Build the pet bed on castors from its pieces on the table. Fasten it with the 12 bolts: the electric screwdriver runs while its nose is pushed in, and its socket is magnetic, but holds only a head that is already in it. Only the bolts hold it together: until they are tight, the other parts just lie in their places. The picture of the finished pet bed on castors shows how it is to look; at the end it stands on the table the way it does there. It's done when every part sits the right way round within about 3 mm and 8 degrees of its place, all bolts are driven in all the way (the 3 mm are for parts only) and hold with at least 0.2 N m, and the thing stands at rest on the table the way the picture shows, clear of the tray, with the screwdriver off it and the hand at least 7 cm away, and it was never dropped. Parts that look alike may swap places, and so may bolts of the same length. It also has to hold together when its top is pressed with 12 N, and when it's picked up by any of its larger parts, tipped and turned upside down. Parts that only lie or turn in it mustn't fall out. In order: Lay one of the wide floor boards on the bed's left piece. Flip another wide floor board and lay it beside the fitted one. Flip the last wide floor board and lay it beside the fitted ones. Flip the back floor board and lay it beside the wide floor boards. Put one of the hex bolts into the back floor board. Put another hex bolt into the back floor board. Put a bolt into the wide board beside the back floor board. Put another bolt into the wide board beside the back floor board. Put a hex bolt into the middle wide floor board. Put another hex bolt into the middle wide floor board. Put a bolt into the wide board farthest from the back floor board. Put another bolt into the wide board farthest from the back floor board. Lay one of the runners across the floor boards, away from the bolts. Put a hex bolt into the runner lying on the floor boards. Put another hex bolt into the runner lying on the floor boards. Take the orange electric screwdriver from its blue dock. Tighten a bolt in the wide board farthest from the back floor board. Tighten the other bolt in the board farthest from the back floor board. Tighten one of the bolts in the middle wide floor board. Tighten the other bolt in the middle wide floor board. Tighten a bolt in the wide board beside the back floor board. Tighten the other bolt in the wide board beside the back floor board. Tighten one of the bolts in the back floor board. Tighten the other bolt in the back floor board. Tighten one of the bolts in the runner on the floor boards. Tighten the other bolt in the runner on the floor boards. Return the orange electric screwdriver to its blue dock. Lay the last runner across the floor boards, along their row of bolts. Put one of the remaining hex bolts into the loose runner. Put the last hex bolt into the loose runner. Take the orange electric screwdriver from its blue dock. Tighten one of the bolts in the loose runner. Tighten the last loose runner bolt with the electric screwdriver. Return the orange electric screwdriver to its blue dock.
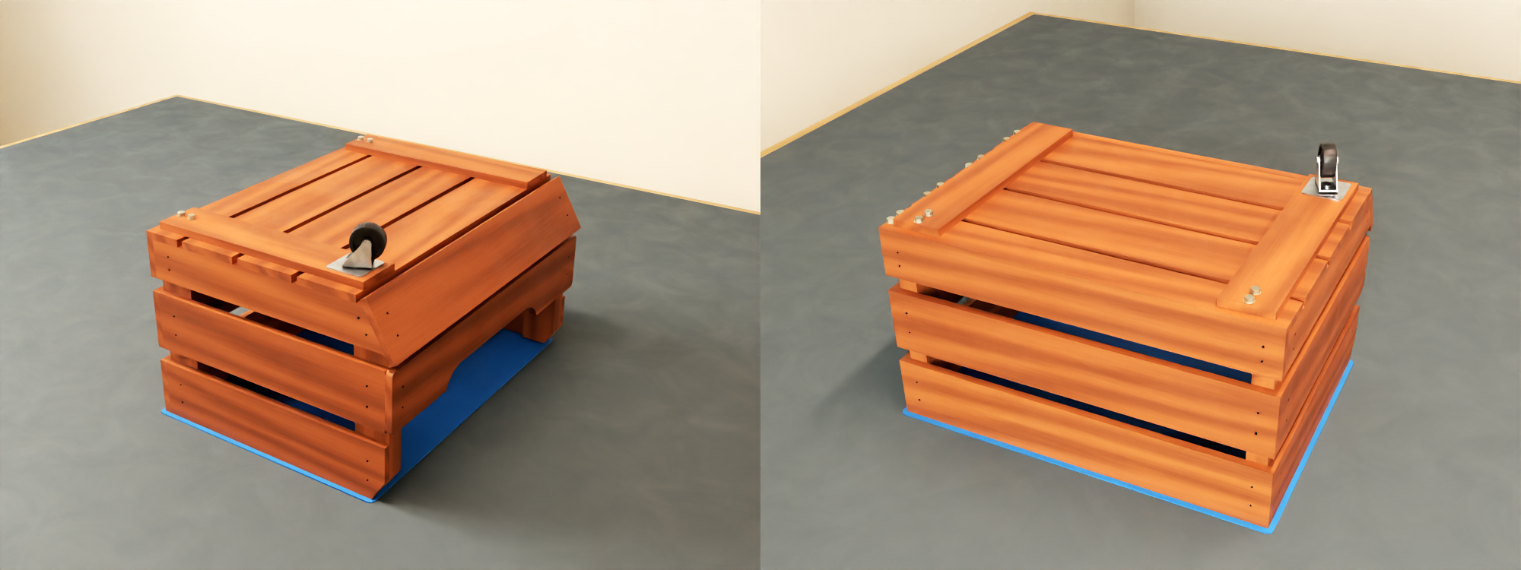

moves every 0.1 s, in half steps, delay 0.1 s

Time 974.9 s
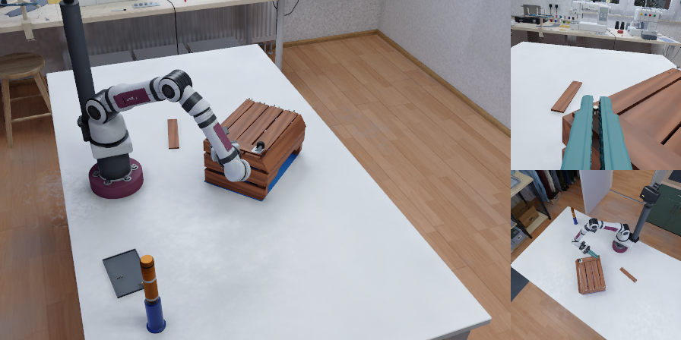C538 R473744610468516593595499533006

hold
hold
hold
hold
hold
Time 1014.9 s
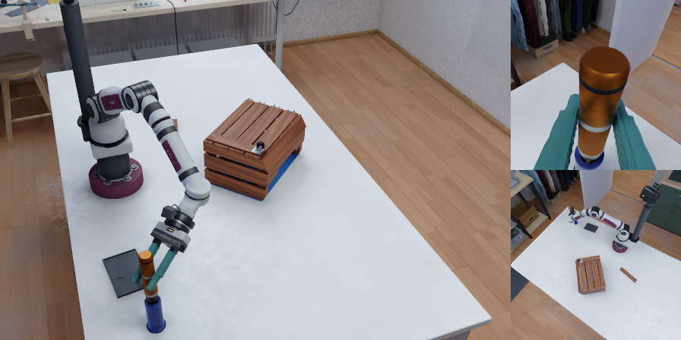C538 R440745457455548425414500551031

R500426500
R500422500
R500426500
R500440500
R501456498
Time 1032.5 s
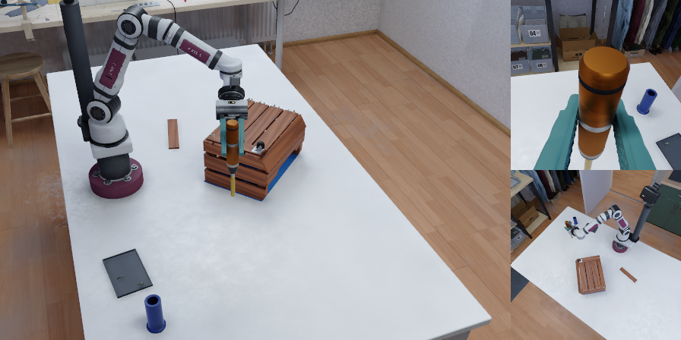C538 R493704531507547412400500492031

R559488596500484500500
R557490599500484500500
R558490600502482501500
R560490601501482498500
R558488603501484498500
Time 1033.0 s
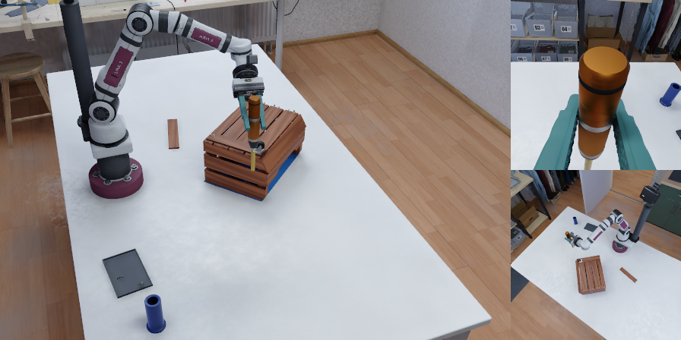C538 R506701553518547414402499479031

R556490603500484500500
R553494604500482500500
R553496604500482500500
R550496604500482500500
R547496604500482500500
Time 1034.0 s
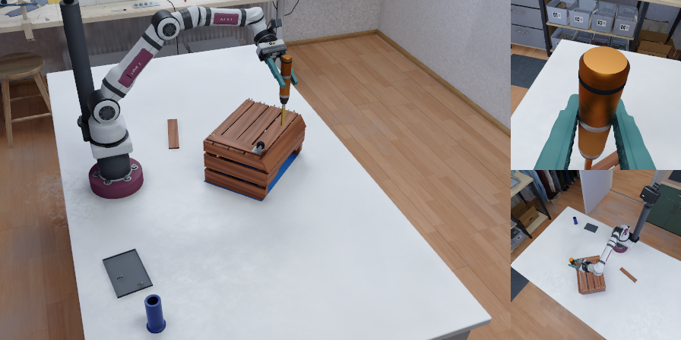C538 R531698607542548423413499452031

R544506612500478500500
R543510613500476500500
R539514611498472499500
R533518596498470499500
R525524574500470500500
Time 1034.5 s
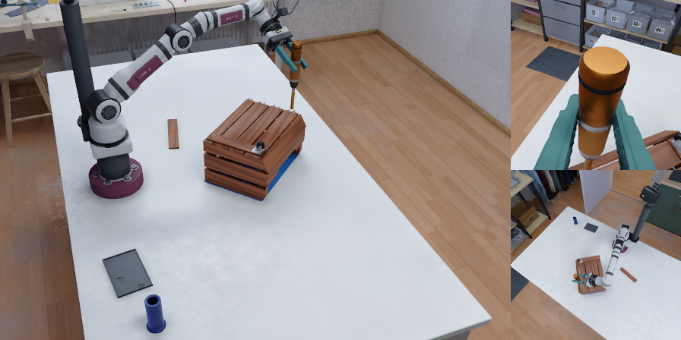C538 R540700635556548433424499436031

R515528542500478500500
R505526519501486498500
R499518504
R497506500502498501500
R500500500
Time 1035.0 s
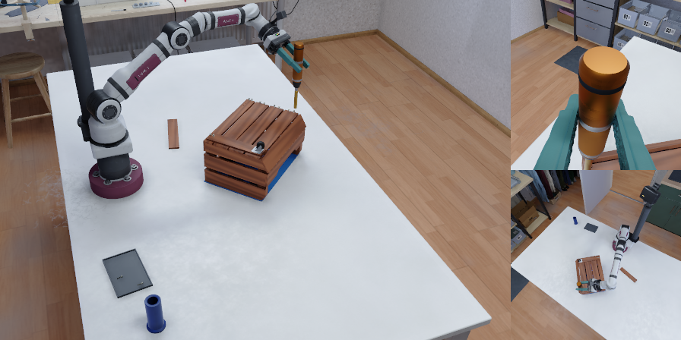C538 R544706645567547442435500424031

hold
hold
hold
hold
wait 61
R497502500
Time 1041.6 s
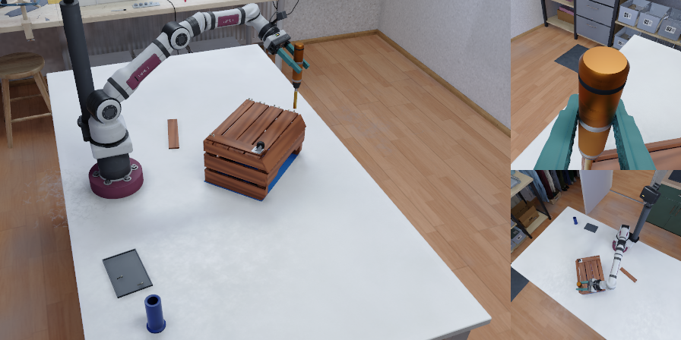C538 R544706645567547442435499424031

R497506500
R499506502
R499502502
hold
hold
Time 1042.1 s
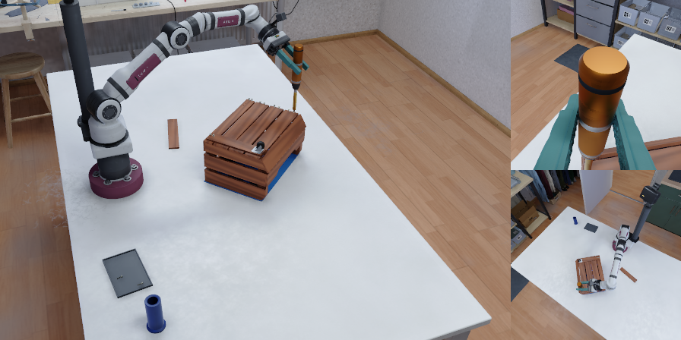C538 R543708645567547442435499424031

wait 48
R500502500
R500506500
R500510500
R497510500
R497510500
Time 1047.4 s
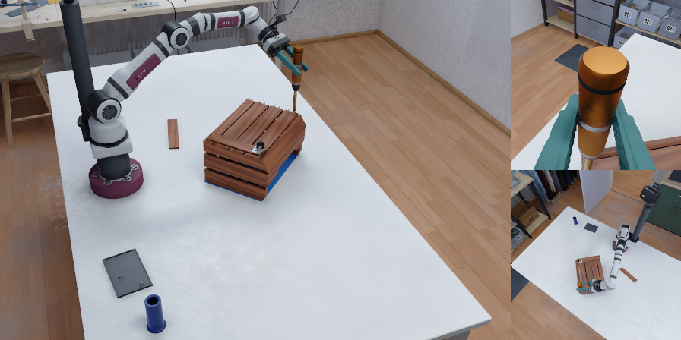C538 R543709645567547443435500424031

R498512499
hold
R500508500
hold
R500508500
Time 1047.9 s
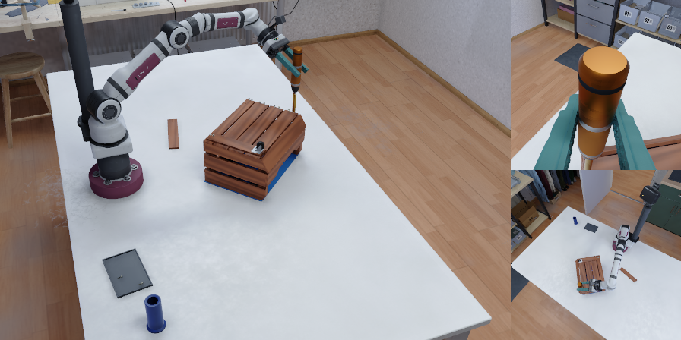C538 R543710645567547443435499424031

R501510498
hold
hold
R500508500
R500510500
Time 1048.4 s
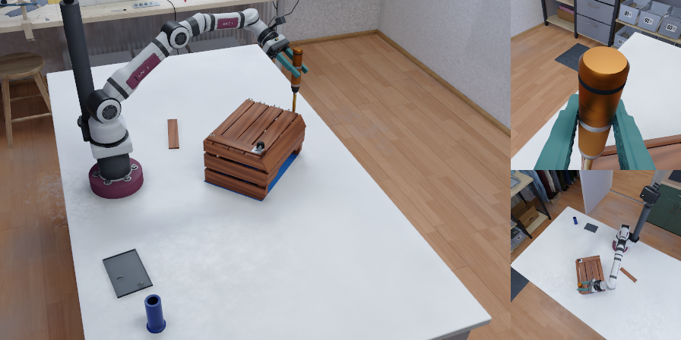C538 R543710645567547443435499424031

hold
hold
hold
hold
R500510500
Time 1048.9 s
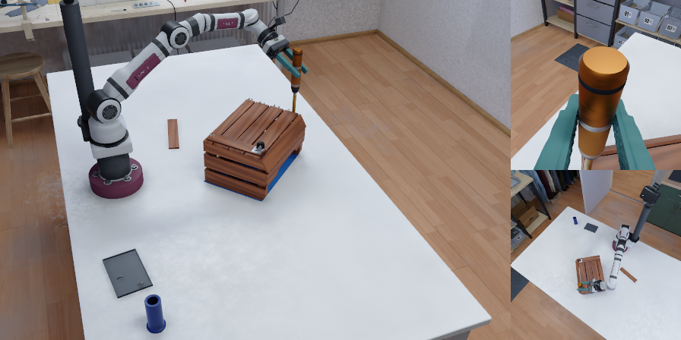C538 R543711645567547443435499424031

hold
hold
hold
R501510498
hold
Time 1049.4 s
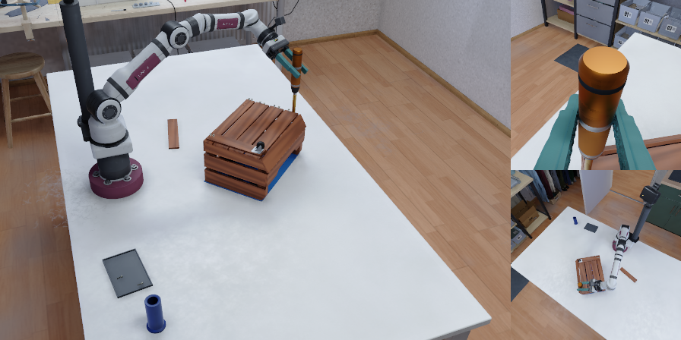C538 R543711645567547442435499424031

hold
hold
R500510500
hold
hold
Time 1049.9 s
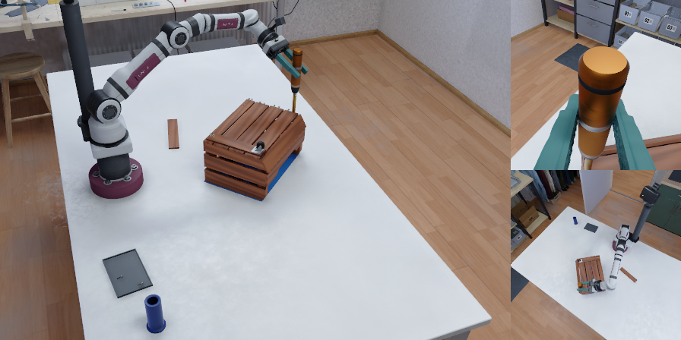C538 R543711645567547442435500424031

hold
hold
R501510498
hold
hold
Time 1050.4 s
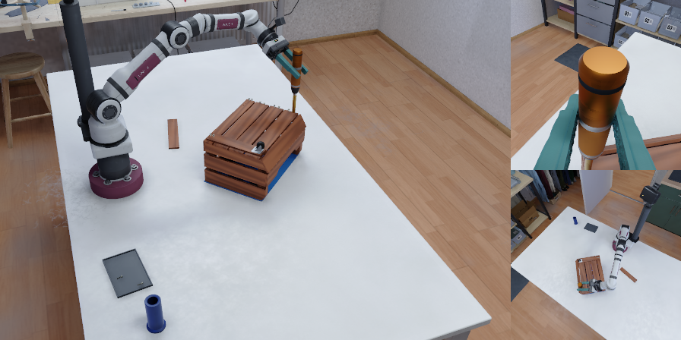C538 R543711645567547443435500424031

R500510500
hold
hold
hold
R500510497
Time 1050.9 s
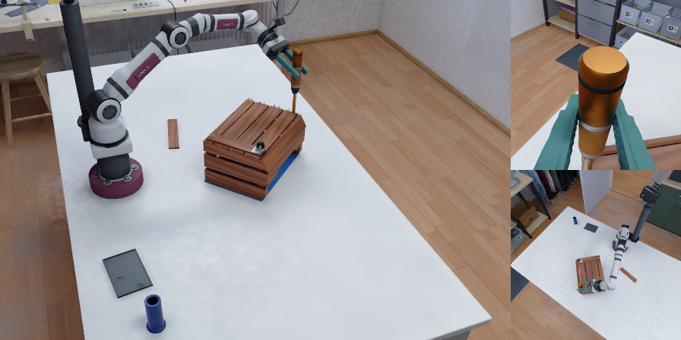C538 R543712645567547443436499423031

hold
R498512499
hold
R500510500
hold
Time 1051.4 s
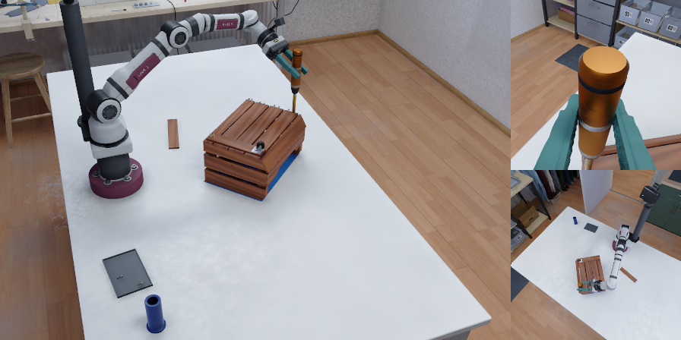C538 R543712645567547443435500424031

hold
hold
hold
hold
hold
hold
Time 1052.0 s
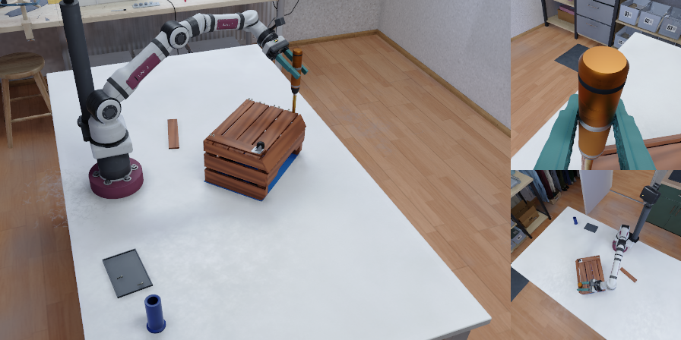C538 R543712645567547443435500424031

hold
hold
hold
hold
hold
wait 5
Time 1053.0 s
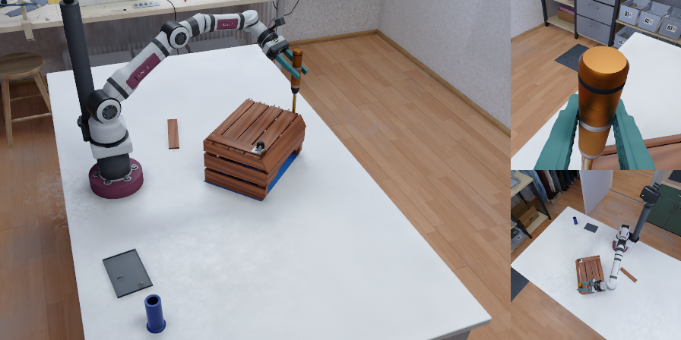C538 R543712645567547443435500424031

hold
hold
hold
hold
hold
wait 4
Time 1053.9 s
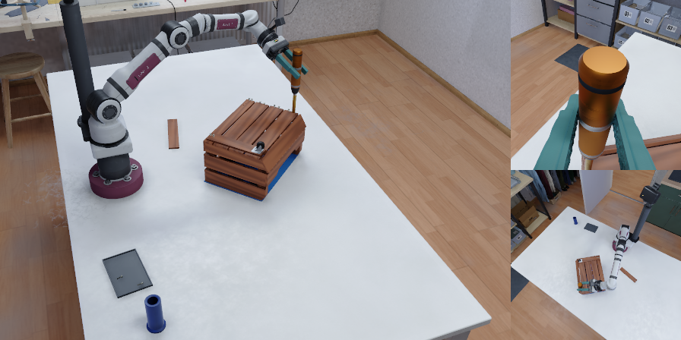C538 R543712645567547443435500424031

hold
hold
hold
hold
hold
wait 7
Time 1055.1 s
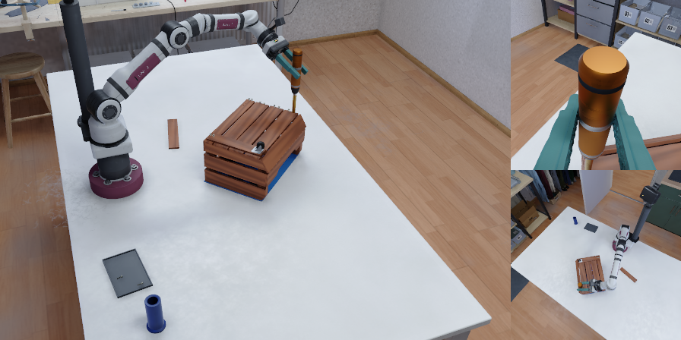C538 R543712645567547443435500424031

hold
hold
hold
hold
hold
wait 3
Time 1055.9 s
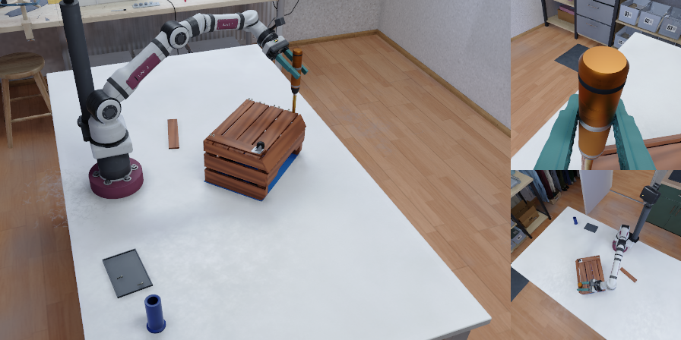C538 R543712645567547443435500424031

hold
hold
hold
hold
hold
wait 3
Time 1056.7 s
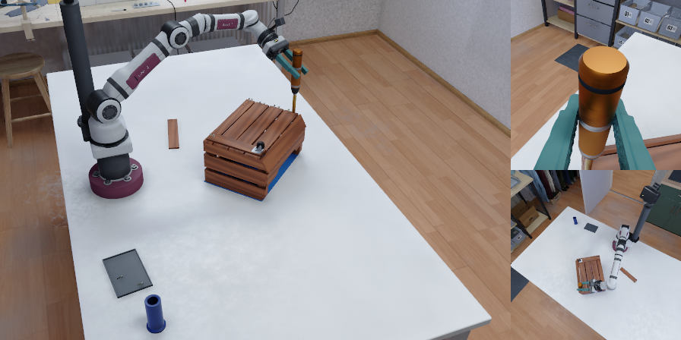C538 R543712645567547443435500424031

hold
hold
hold
hold
hold
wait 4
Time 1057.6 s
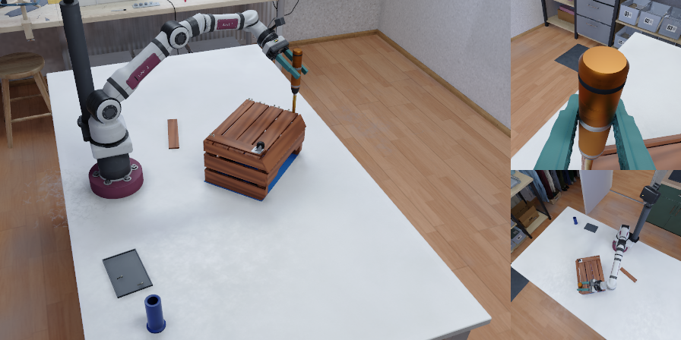C538 R543712645567547443435500424031

hold
hold
hold
hold
hold
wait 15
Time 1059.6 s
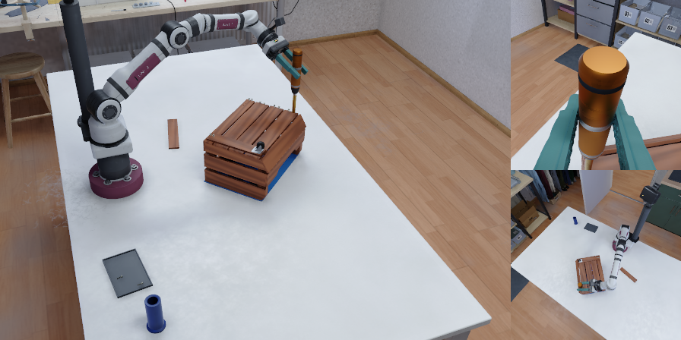C538 R543712645567547443435500424031

hold
hold
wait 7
R498508499
R498496499
R497482500
